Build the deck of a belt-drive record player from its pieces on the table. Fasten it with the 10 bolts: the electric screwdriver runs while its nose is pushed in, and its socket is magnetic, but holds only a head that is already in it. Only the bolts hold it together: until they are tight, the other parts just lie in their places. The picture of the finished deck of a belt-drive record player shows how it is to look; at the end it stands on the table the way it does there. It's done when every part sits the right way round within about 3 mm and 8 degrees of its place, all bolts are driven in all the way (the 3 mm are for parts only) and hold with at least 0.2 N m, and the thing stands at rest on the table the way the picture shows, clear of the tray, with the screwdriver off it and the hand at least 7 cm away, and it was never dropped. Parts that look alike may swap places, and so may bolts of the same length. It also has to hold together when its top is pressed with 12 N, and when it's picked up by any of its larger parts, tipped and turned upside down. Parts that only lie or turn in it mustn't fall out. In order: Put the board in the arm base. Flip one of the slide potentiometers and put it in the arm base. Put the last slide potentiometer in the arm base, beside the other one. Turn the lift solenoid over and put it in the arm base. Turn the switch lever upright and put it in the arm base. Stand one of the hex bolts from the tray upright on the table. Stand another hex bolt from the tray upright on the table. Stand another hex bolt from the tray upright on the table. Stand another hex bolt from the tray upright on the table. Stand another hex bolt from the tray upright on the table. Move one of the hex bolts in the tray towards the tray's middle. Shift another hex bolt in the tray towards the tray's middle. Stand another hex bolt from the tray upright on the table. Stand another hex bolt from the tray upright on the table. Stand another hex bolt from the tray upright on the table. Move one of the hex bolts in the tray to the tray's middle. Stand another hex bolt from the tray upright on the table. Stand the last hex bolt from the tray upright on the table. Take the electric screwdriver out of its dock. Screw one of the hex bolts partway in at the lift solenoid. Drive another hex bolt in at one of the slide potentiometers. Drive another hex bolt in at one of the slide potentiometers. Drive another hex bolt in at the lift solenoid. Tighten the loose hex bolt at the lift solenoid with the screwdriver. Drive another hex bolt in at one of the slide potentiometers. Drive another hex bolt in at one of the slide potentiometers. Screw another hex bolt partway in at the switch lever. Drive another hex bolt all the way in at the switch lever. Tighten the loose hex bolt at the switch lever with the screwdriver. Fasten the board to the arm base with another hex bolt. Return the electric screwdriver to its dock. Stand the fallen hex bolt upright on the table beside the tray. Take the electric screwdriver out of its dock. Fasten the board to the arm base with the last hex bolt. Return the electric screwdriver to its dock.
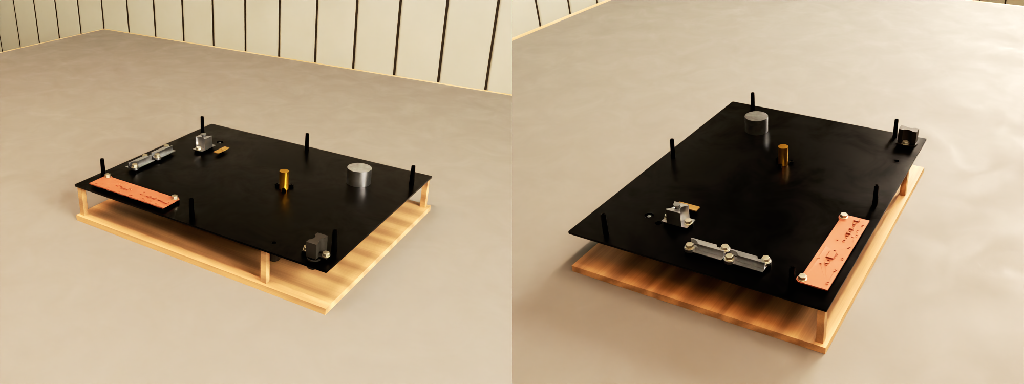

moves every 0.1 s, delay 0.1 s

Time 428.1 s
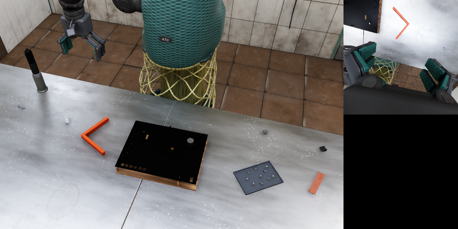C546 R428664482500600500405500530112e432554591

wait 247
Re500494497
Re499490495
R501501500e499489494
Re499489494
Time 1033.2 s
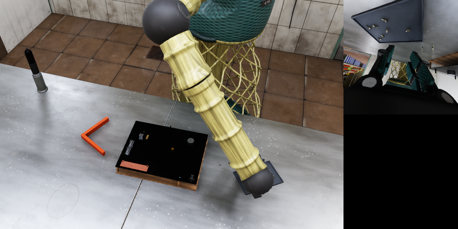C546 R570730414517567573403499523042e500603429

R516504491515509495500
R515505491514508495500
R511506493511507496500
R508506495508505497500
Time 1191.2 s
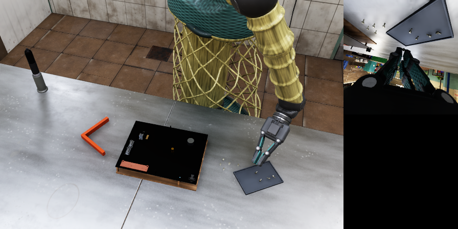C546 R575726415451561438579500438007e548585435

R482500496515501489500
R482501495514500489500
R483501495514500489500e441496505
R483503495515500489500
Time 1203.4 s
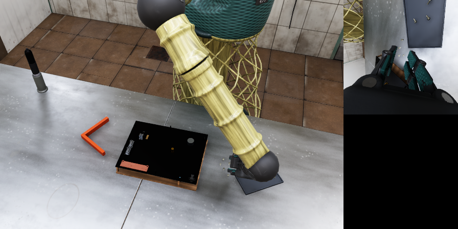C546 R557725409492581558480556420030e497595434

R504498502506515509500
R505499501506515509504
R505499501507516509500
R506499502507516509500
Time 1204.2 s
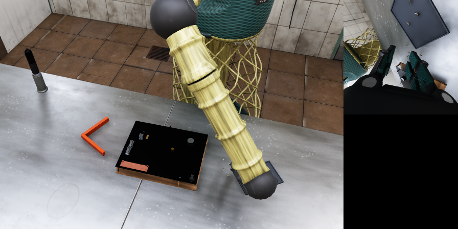C546 R562724410503567574433557452038e505600431

R505500501507515509500
R506500501507515509503
R506500502507516509500
R506500502507516509500
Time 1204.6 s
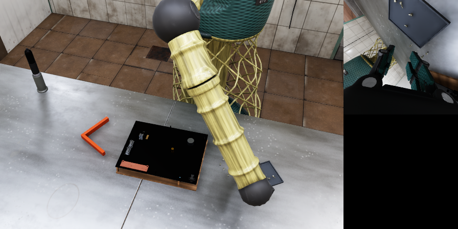C546 R564724411512560579417550475041e506602431

R506500501507515509500
R506501501507515509500
R507501501508516509500e496507499
R507502501508516509504
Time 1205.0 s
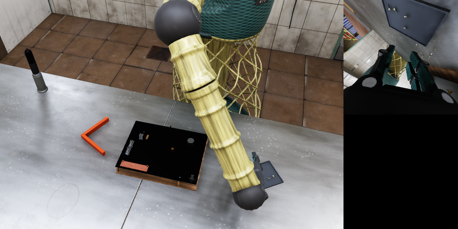C546 R567724411523554581408540500041e507604430

R506503501508516508500
R507503501507516508500
R507503501508516508500
R507503502508516507497
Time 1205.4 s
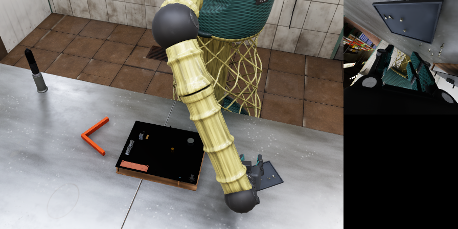C546 R569726411536548580407526526045e505606430

R507505502508516507500
R507506501508515507500
R507508501508515506500
R506509500507514505500
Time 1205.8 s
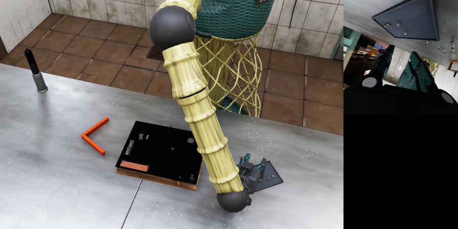C546 R572728412549543576414511549042e503608430

R504509500506511504500
R504509500504507502500
R504511500503505501500
R503509501502503501500
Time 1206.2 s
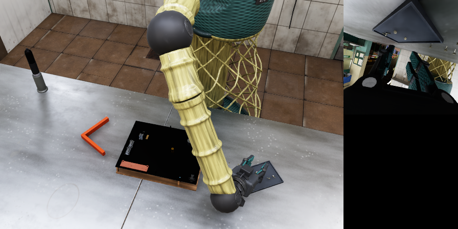C546 R574732411558539571422501563042e502612430

hold
R500500501
hold
hold
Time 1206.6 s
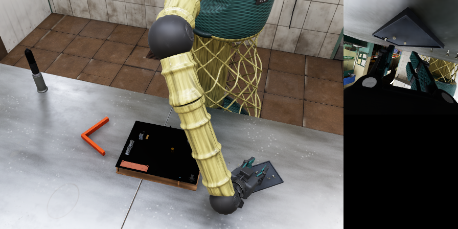C546 R575734411560538570424500565042e502614430

hold
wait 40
R501500501500500500472
R501501501501500498500
R502502502503499497500
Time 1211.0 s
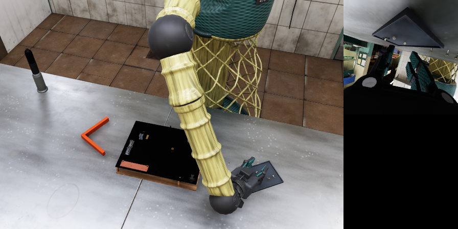C546 R575734412560538570424500565033e502614430

R502504503504499497500
R503504503504499497500
R502504503503499497500
R502503503503499498500
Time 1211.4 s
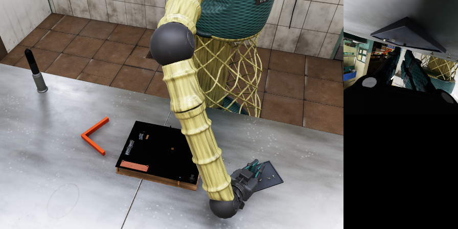C546 R576736413560531573423500564014e503619429

R502503502502500499500
R502504501
R501503500
R500503501
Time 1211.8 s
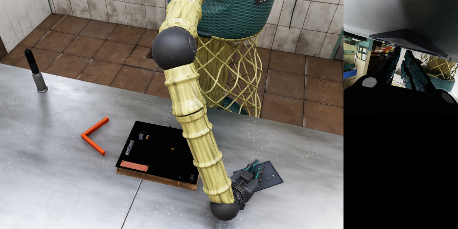C546 R576738413561529574423500563014e505622429

R500502501
R501502500
R501502500
R500502501
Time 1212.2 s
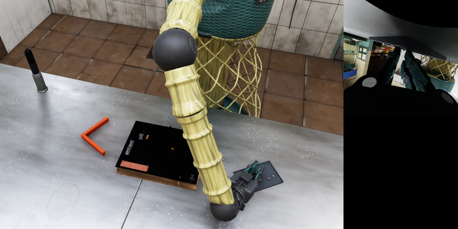C546 R577739413561529574423500563014e505623429

R500502501
R500499501
hold
hold
hold
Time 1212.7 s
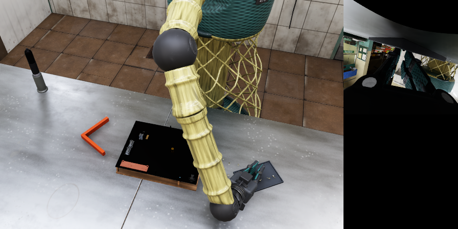C546 R576739413561529574423500563014e505623429

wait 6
R500499500
R499499500500499500494
hold
hold
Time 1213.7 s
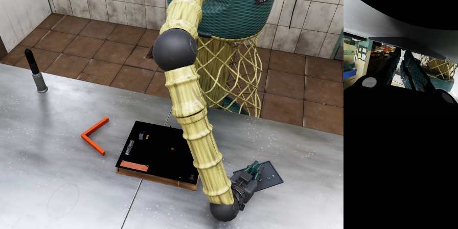C546 R576739413560528575422500563006e505623429

hold
hold
hold
hold
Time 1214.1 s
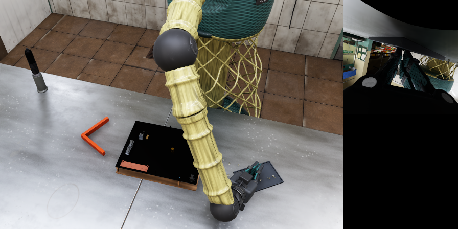C546 R576739413560528575422500563006e505623429

hold
hold
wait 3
R501500501499500500504
hold
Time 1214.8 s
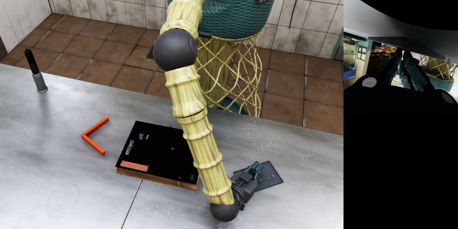C546 R576739413560528575422500563006e505623429

hold
R501499501
R501499502
hold
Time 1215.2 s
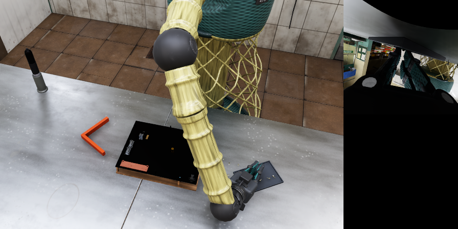C546 R576739413560529574422500563010e505623429

hold
R500499500500500500503
hold
R501500501500500500497
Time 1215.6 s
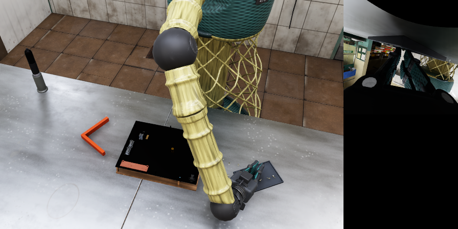C546 R576739413560529574422500563011e505623429

R501500501
hold
hold
hold
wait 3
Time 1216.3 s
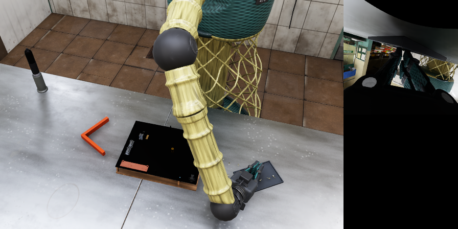C546 R576739414560529574422500563007e505623429

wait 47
R500498500
R500495500
R500492501
R500489501
R499485501499500501500
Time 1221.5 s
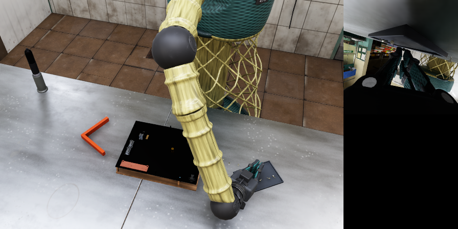C546 R576737414560529574422500563007e505622429

R498482503497499503500
R497482506493497505500
R496484508489496508500
R494487510487495510500
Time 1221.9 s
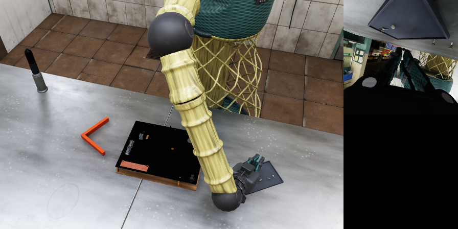C546 R575730415557537573421500561007e502612430

R493491511486495511500
R493494511485494511500
R493495510485494511500
R494496509484494510500
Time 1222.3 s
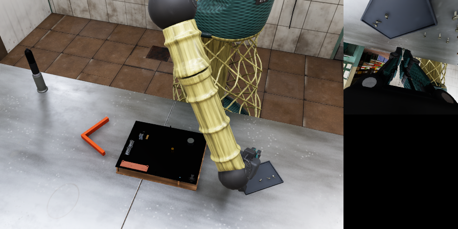C546 R572726420544560567416500555007e504594433

R493498509484495510500
R494500510484495510500
R494501510484494510500
R494501510484494509500
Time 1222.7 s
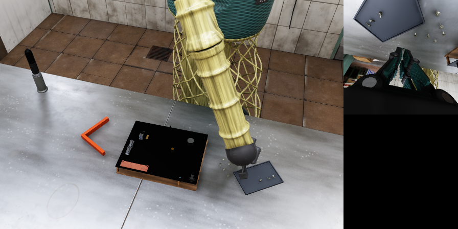C546 R569726424530579553413500549007e510578437

R494501510484495509500
R494503510484495509500
R494504509484495508500
R494506509484495508500
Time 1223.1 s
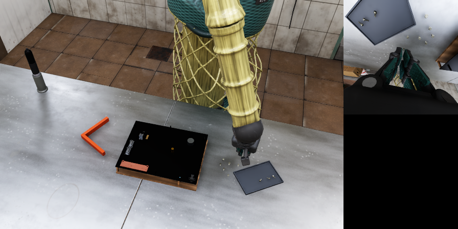C546 R566727428515593534409500542007e523564442

R494508510483494508500
R494510510483495508500
R495512509484495507500
R495513508486496505500
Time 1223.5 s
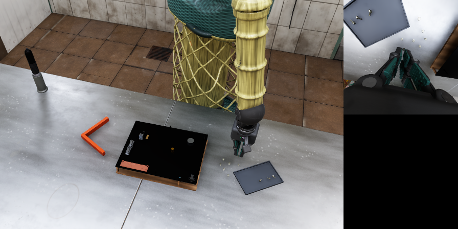C546 R563731431503599511407499535007e543557447

R496513506489497504500
R497513504493498503500
R498513504495498502500
R499510502
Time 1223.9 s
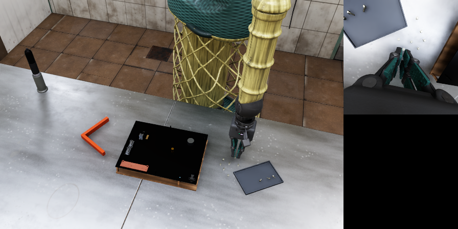C546 R562737433498600497405499532007e561559449

hold
hold
hold
hold
hold
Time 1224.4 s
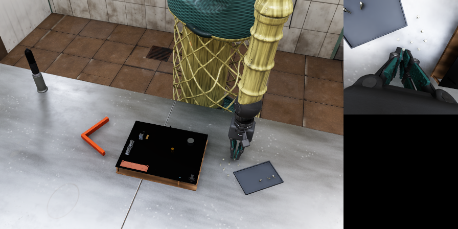C546 R562739434497600496405499531007e564561449

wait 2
R501501500
R501504500
R500505501
R500504500
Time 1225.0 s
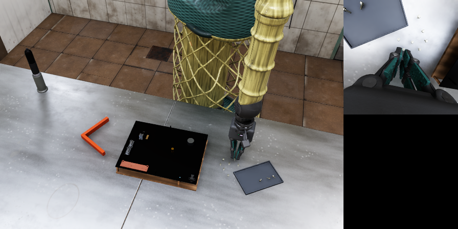C546 R562740434497600496405499531007e565562449

R500503500
R500498501
R500497501
hold
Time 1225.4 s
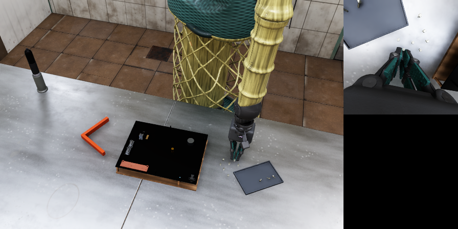C546 R562741434497600496405499531007e565563448

hold
hold
hold
hold
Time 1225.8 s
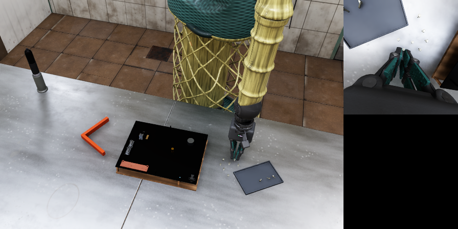C546 R562740434497600496405499531007e565563448

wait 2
R500500500500501501500
hold
R500501500
R499503500
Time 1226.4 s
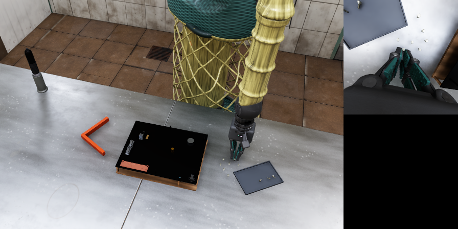C546 R562740434497600496405498532007e566563449

R499503500
R500499500
hold
hold
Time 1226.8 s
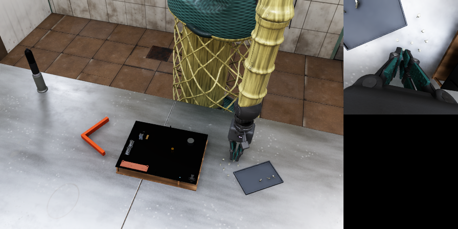C546 R562741434497600496405498532007e566563448

hold
hold
hold
hold
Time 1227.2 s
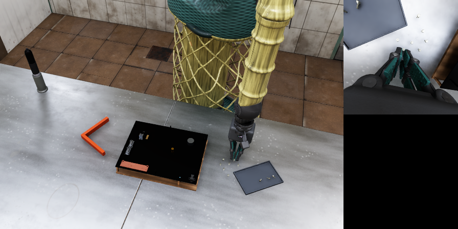C546 R562741434497600496405498532007e566563448

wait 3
R501501501
R501502501500500499500
R501502501
hold
R500501501
